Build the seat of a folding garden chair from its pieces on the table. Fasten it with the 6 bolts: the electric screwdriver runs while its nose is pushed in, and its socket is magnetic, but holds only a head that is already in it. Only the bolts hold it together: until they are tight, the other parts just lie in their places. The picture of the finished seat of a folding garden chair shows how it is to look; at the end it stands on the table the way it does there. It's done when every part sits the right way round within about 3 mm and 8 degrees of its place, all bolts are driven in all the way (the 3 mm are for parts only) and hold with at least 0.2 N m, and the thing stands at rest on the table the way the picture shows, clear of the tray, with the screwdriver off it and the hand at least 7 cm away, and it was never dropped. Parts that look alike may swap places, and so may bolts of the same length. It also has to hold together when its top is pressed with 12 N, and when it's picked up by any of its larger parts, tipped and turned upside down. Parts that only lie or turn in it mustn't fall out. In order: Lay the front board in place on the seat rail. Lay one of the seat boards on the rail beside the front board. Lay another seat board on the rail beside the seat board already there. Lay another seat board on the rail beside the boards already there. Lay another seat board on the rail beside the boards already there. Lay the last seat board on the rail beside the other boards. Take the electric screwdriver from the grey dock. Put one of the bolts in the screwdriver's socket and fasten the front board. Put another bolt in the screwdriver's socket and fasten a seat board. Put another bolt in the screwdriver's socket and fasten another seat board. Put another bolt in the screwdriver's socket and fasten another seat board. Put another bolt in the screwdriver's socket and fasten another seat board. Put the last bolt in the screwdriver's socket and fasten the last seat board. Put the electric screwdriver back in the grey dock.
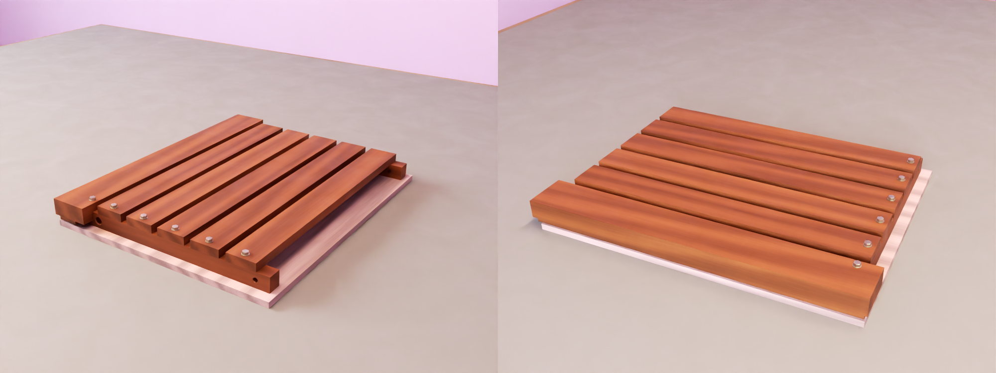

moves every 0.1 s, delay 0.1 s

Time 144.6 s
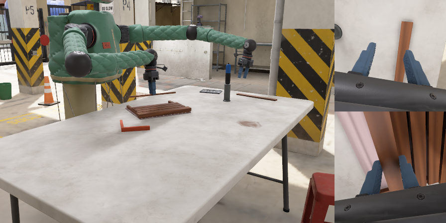C515 R478592690506599485543484411030e399537598 L629582773484599500576512563049e545508861

Re503505500 L542514476501492490500
L538510476500494491500
L532513479500495492500
L523517485500496494500
L515515490500497496500
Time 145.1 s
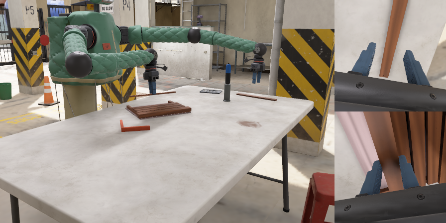C515 R478592690506599486543484411030e399537598 L650590761498600500569501572049e547512836

L506510496
L500506498
L498501500500500499500
hold
L499498501
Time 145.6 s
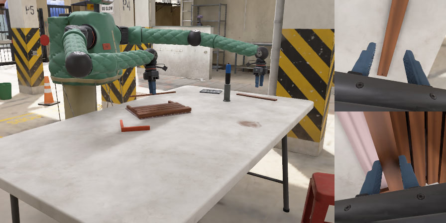C515 R478592690506599486543485411030e399537598 L653594759500600500568500573049e547517829

hold
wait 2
L498498501
R499501501
R499507501
R500514501500501500500
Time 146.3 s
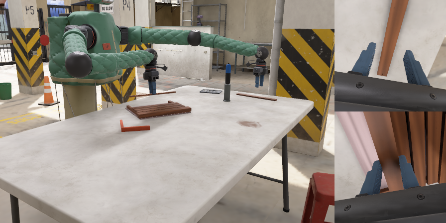C515 R478592690506599486543484411030e399537598 L653594759500600500568500573049e547517829

R500522501
R500525501
R500522502
R500516502500500499500
R499510501
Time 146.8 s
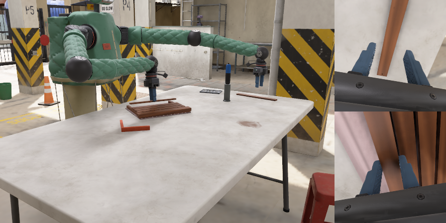C515 R479604690505599486543485411030e399543599 L653594759500600500568500573049e547517829

R499506500
R499503500
R499501500
hold
hold
hold
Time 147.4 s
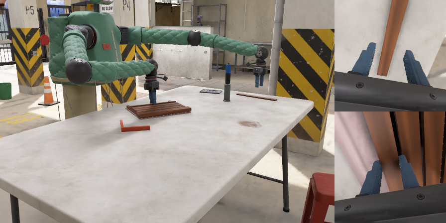C515 R479607690506599486542485411030e398545599 L653594759500600500568500573049e547517829

hold
hold
R499500501500500500515
R499499500500500500510
hold
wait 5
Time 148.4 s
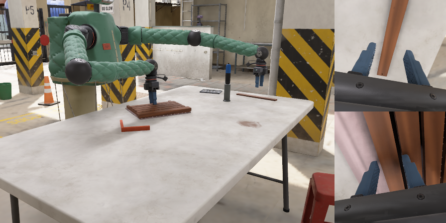C515 R479607690506599486542485411040e398545599 L653594759500600500568500573049e547517829

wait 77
R500497501 L498499501
R499490501 L497505502
R499482500 L496512504
R500474496e502486497 L495521506
R503470490501500500500 L494526507
R508474477503500501500 L494528507
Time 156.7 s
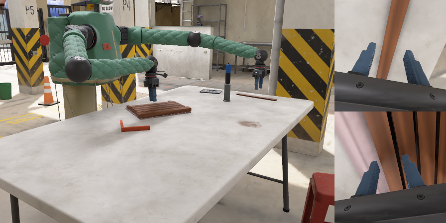C515 R479601690506599486542485411040e398542598 L652600760500600500568500573049e547519830

R512482465505500503500 L495523505e498518485
R515488457505500503500 L495518503
R516491456505500502500e482491495 L497510500
R517489455506500502500 L498506500
R515490459505500502500
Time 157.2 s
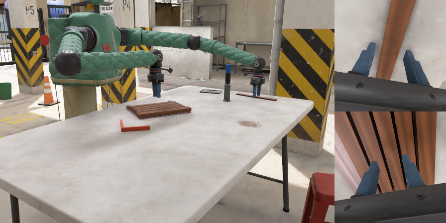C515 R486592671502600493543493410040e387535594 L650612762500600500568500573049e547524831

R512492465504500502500 L499501502
R509492476503500501500
R504495488
hold
hold
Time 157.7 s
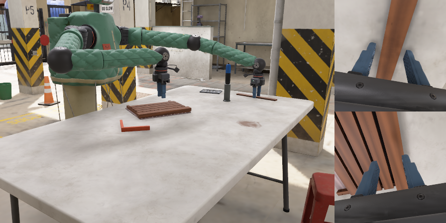C515 R492589655499600501543501410040e382532593 L650613762500600500568500573049e547525831

L499498502500499500474
hold
hold
hold
L498498501
